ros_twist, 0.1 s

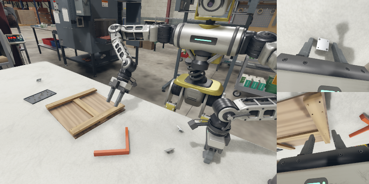R 417 -301 74, 58 -7 -81, 11 99 0, 50. L 393 172 14, 0 0 -100, -98 -21 0, 55. Base. Camera 861 148 481, -73 -48 -48, -57 82 4

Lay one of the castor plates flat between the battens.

right_twist: {linear: {x: 0.000, y: 0.000, z: 0.000}, angular: {x: 0.00, y: 0.00, z: 0.00}}
right_gripper: {position: 0.050}
left_twist: {linear: {x: 0.000, y: 0.000, z: 0.000}, angular: {x: 0.00, y: 0.00, z: 0.00}}
left_gripper: {position: 0.015}
cmd_vel: {linear: {x: 0.000, y: 0.000}, angular: {z: 0.00}}
